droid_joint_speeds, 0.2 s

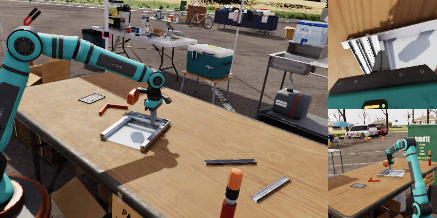R joints 30 17 94 1 67 -139, 718 -375 56, 2 -1 -100, -95 -33 -2, 0. Base. Camera -195 -1197 659, 70 59 -40, 66 -74 8

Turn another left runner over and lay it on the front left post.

[0.00, 0.02, 0.04, 0.02, -0.06, 0.01, 1.00, 0.000, 0.000, 0.00]
